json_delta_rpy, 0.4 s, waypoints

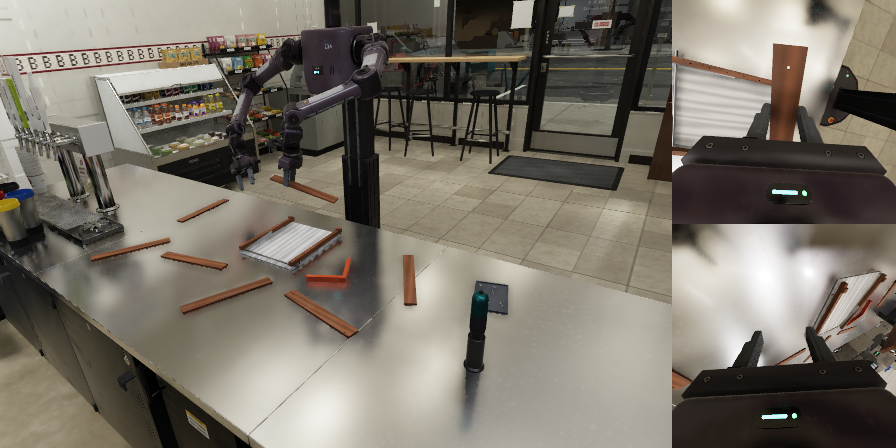R 449 -252 131, 36 55 -75, -26 83 48, 60. L 491 66 213, -8 -28 -96, -97 -19 13, 37. Base. Camera 1641 1214 751, -71 -57 -42, -60 80 -6

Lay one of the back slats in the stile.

{"right": {"position": {"x": 54.5, "y": -102.3, "z": -13.3}, "rotation": {"roll": -28.4, "pitch": 1.1, "yaw": -5.1}}, "left": {"position": {"x": 5.6, "y": 16.0, "z": -96.8}, "rotation": {"roll": 12.5, "pitch": -4.0, "yaw": -7.4}, "grip": 0.25}, "base": {"forward": 0.0, "left": -0.1, "turn_left": 0.0}}
